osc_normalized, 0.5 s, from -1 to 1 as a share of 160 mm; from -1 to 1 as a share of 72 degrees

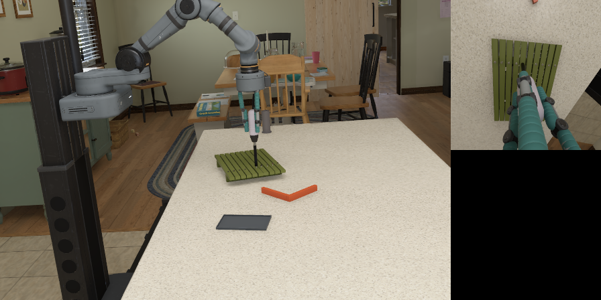R 635 -49 189, 0 0 -100, -45 -89 0, 33. Base. Camera 703 -1901 631, -9 96 -27, 99 7 -8

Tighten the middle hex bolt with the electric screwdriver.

[0.000, 0.000, 0.000, 0.000, 0.000, 0.000, 1.00, 0.000, 0.000, 0.000]
